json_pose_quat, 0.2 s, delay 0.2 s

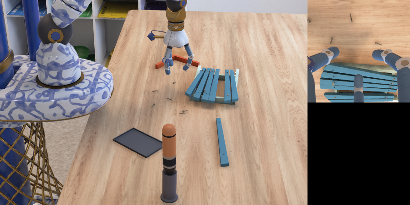R 436 234 101, 1 0 -100, 52 85 1, 63, tips 0 -47 148, 31 18 148, -31 18 148. Base. Camera 485 -1508 903, -6 87 -48, 100 7 0
{"arm": {"position": [0.436, 0.234, 0.101], "rotation": [0.002, 0.273, 0.962, 0.003], "gripper": 0.063, "thumb": [0.000, -0.047, 0.148], "index": [0.031, 0.018, 0.148], "middle": [-0.031, 0.018, 0.148]}, "base": [0.000, 0.000, 0.000]}

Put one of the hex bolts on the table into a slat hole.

{"arm": {"position": [0.388, 0.231, 0.079], "rotation": [0.000, 0.259, 0.966, 0.001], "gripper": 0.121, "thumb": [0.000, -0.068, 0.147], "index": [0.059, 0.034, 0.147], "middle": [-0.059, 0.034, 0.147]}}
